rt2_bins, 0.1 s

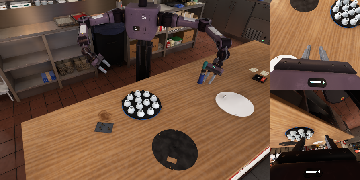R 502 -185 187, -9 71 -70, -99 0 14, 70. L 496 590 199, 48 -32 -82, -57 -82 0, 30. Base. Camera 1576 326 928, -75 -19 -64, -25 97 0

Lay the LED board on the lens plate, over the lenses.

0 129 127 127 129 128 128 93 129 127 128 128 128 128 184 124 133 128
